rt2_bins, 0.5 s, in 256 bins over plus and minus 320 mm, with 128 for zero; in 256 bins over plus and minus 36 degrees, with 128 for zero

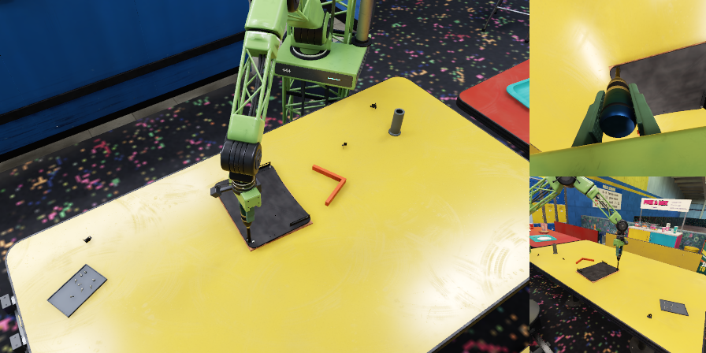R 983 71 911, 0 0 -100, -68 -73 0, 36. Base. Camera 1731 430 1971, -63 -25 -73, -34 94 -3

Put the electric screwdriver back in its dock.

0 128 128 128 128 128 128 192 128 128 128
